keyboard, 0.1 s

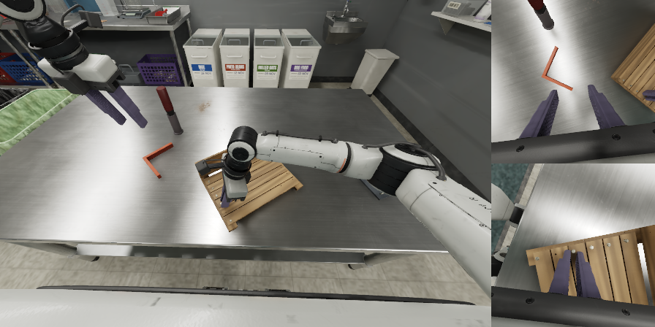R -69 498 244, -25 97 -5, -21 -1 98, 11. L -316 276 377, 5 98 20, 98 -1 -20, 56. Base. Head 2 51. Camera 531, 0 78 63, 100 0 0

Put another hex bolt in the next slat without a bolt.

R> r2 x1
